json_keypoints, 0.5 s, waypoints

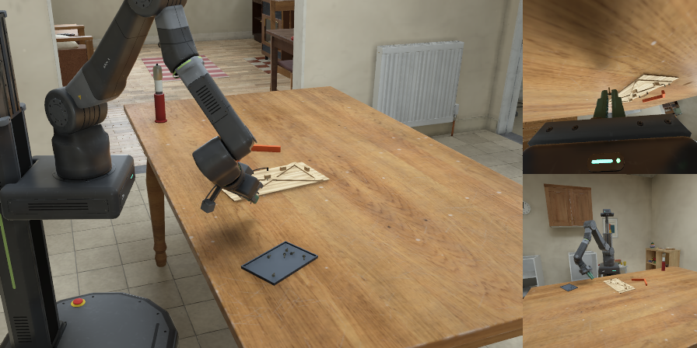R 511 -164 822, 37 61 -70, -79 60 10, 6. Base. Camera 490 -1420 1420, 3 92 -39, 100 -3 0
{"arm": {"points": [466.6, -237.6, 905.9, 521.6, -172.0, 820.8, 500.8, -156.3, 823.5]}, "base": [0.0, 0.0, 0.000]}

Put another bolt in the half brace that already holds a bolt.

{"arm": {"points": [455.5, -171.1, 878.0, 510.1, -76.1, 828.0, 491.9, -67.5, 828.6]}, "base": [0.1, -0.1, 0.000]}
